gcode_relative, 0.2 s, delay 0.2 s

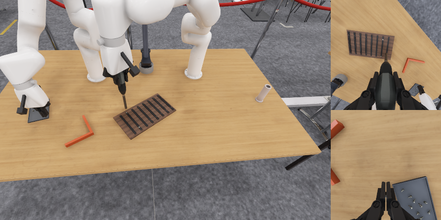R 416 -520 833, 19 10 -98, -5 -99 -11, 2. L 471 -110 1078, -1 0 -100, 66 -75 -1, 30. Camera 1005 -18 1514, -63 11 -77, 11 99 6

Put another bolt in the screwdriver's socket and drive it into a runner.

T1 G91 G1 X9.5 Y42.5 Z7.1 A3.2 B6.7 C-3.3 S0.0
T2 G91 G1 X0.1 Y0.3 Z0.5 A0.0 B0.0 C6.0 S0.0
